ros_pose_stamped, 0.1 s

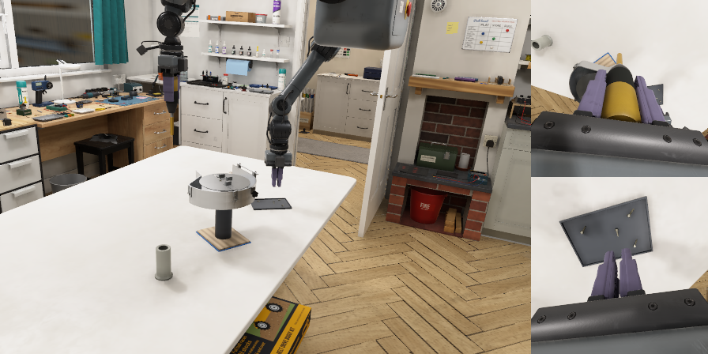R 315 -306 92, 0 0 -100, -84 -54 0, 9. L 550 24 428, 0 0 -100, 25 -97 0, 36. Base. Camera -238 1133 652, 36 -87 -33, -91 -40 6
right_pose: {position: {x: 0.3148, y: -0.3056, z: 0.0916}, orientation: {x: 0.877, y: -0.481, z: -0.001, w: 0.001}}
right_gripper: {position: 0.0091}
left_pose: {position: {x: 0.5496, y: 0.0245, z: 0.4284}, orientation: {x: -0.992, y: -0.126, z: 0.001, w: 0.002}}
left_gripper: {position: 0.0362}
base: {forward: 0.0000, left: 0.0000, turn_left: 0.000}

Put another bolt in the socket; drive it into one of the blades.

right_pose: {position: {x: 0.3148, y: -0.3056, z: 0.0626}, orientation: {x: 0.877, y: -0.480, z: 0.001, w: 0.001}}
right_gripper: {position: 0.0095}
left_pose: {position: {x: 0.5496, y: 0.0243, z: 0.4295}, orientation: {x: -0.992, y: -0.126, z: 0.001, w: 0.001}}
left_gripper: {position: 0.0274}
